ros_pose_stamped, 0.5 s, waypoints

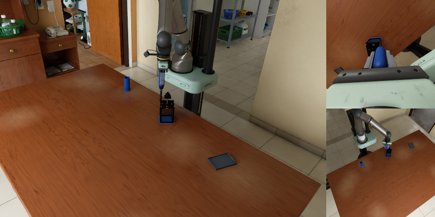R 414 200 228, 1 -1 -100, -65 -76 0, 31. Base. Camera 1305 1117 848, -60 -60 -53, -73 69 4
pose: {position: {x: 0.4142, y: 0.1996, z: 0.2281}, orientation: {x: 0.937, y: -0.349, z: 0.006, w: 0.001}}
gripper: {position: 0.0310}
base: {forward: 0.0000, left: 0.0000, turn_left: 0.000}

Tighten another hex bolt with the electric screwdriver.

pose: {position: {x: 0.4071, y: 0.2051, z: 0.2250}, orientation: {x: 0.936, y: -0.349, z: 0.039, w: 0.012}}
gripper: {position: 0.0210}
base: {forward: 0.0000, left: -0.0003, turn_left: 0.000}
